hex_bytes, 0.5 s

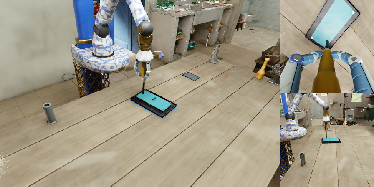R 41 493 906, 2 100 0, -56 1 -83, 22, tips 0 -20 146, 15 10 146, -15 9 146. Base. Camera 679, 2 57 82, 100 -4 0

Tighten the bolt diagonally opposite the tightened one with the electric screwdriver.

CDD6D379D8127E67E5CF8800800800800800800800800800800800800
